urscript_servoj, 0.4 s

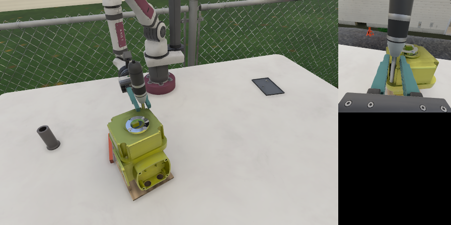R joints 42 34 144 98 96 -25, 410 -116 206, 97 18 -15, 17 -98 -3, 23. Camera 866 -125 561, -74 15 -65, 22 97 -4
servoj([0.7344, 0.5968, 2.5072, 1.7068, 1.6676, -0.4390])
rq_move(183)

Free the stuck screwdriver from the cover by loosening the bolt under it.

servoj([0.7332, 0.5958, 2.5069, 1.7099, 1.6654, -0.4359])
rq_move(251)
